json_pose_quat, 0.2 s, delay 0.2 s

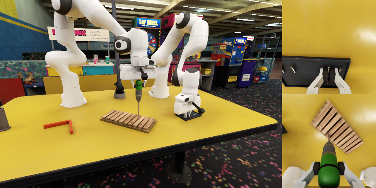R 437 41 215, -2 0 -100, 0 -100 0, 36. L 496 335 15, 0 0 -100, 25 -97 0, 4. Camera 1155 -174 401, -91 29 -30, 30 95 1
{"right": {"position": [0.437, 0.041, 0.215], "rotation": [0.001, -1.000, -0.002, 0.012], "gripper": 0.036}, "left": {"position": [0.496, 0.335, 0.015], "rotation": [0.000, -0.992, -0.127, 0.001], "gripper": 0.004}}

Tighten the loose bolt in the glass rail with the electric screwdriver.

{"right": {"position": [0.436, 0.040, 0.209], "rotation": [0.003, -1.000, -0.002, 0.011], "gripper": 0.000}, "left": {"position": [0.497, 0.335, 0.015], "rotation": [0.001, -0.992, -0.128, 0.001], "gripper": 0.007}}
